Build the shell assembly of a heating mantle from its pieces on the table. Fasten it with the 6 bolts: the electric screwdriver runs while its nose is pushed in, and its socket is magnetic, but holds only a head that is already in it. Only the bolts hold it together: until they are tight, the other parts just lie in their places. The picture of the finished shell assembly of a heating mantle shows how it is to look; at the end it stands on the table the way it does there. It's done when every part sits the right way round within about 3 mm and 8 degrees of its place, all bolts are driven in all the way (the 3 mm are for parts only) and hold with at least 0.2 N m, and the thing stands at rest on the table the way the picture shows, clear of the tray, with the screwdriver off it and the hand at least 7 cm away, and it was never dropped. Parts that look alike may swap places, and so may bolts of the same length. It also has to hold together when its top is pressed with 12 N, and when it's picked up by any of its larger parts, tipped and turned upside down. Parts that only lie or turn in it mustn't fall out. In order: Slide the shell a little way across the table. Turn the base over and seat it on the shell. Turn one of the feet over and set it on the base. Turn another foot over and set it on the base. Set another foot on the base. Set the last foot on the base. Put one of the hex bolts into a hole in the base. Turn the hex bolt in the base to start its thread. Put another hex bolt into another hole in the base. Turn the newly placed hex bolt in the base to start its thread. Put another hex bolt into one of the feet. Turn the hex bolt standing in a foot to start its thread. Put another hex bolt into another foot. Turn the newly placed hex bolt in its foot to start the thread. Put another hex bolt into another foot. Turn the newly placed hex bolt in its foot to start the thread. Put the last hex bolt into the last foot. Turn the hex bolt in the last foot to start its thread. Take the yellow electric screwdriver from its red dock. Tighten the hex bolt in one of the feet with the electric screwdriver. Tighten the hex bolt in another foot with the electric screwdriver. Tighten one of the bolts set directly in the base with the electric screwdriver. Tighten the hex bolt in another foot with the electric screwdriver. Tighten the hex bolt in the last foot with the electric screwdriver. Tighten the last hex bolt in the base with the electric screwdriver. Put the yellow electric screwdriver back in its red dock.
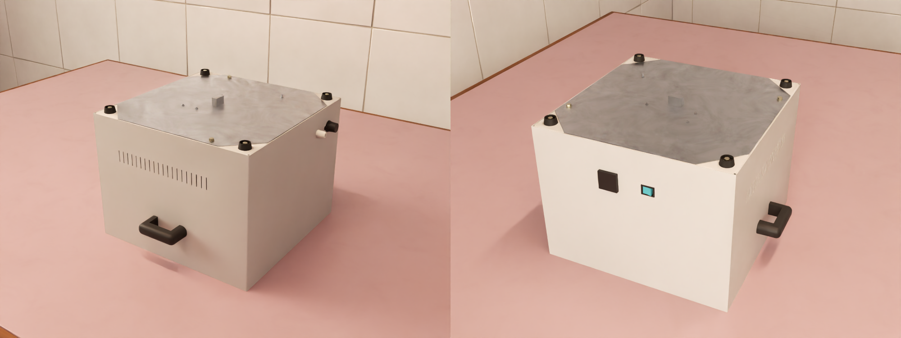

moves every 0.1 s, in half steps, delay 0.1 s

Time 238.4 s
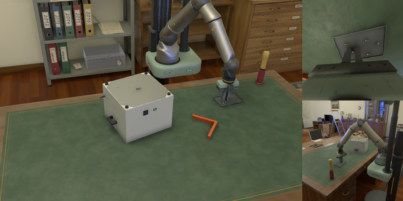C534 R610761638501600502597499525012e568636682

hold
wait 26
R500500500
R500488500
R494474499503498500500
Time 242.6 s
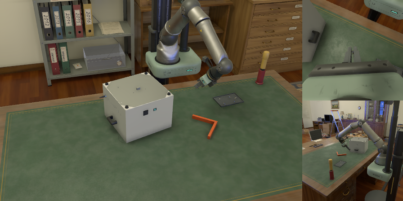C534 R564730628452574546565494576006e554640670

R411446478524464535500
R411444478521462535500
R411444478518462537500
R413446476515464540500
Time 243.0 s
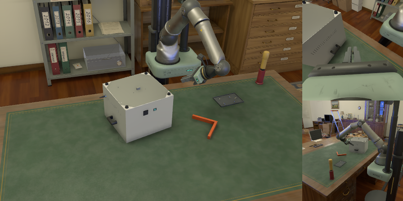C534 R544717623424551540543493590006e554641669

R418448477512464537500
R425452479510466534500
R443466485506474526500
R463480489503482519500
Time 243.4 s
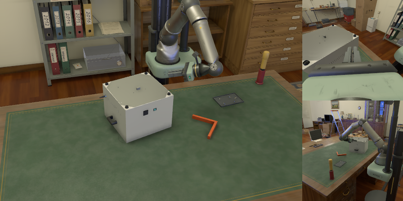C534 R526707619406526522521493597006e554637673

R481490495
R493498498501498504500
R499500498
hold
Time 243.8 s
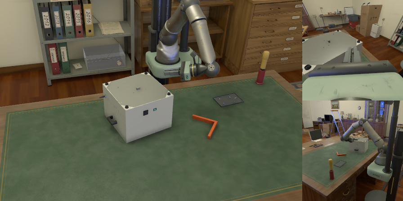C534 R522705618403519517516493598006e553636674

hold
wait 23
R491500502
R477502504
R463502505
